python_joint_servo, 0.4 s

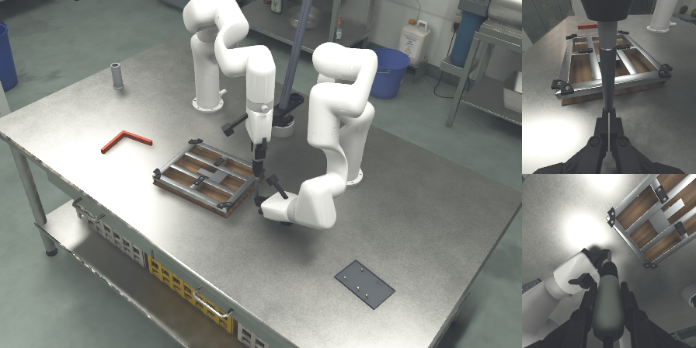R joints 53 34 7 66 -4 80 94, 401 206 1017, 1 1 -100, -56 -83 -1, 31. L joints 7 25 -24 137 68 82 -165, 403 230 813, -8 -91 -41, -100 8 0, 2. Camera 1370 960 1989, -60 -46 -66, -63 78 3
right.servo_j([0.929, 0.593, 0.116, 1.144, -0.064, 1.399, 1.634])
right.gripper.move(0.031)
left.servo_j([0.127, 0.436, -0.414, 2.396, 1.186, 1.427, -2.873])
left.gripper.move(0.002)

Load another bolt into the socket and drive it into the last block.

right.servo_j([0.884, 0.590, 0.182, 1.153, -0.098, 1.398, 1.239])
right.gripper.move(0.000)
left.servo_j([0.124, 0.437, -0.414, 2.394, 1.185, 1.432, -2.874])
left.gripper.move(0.000)
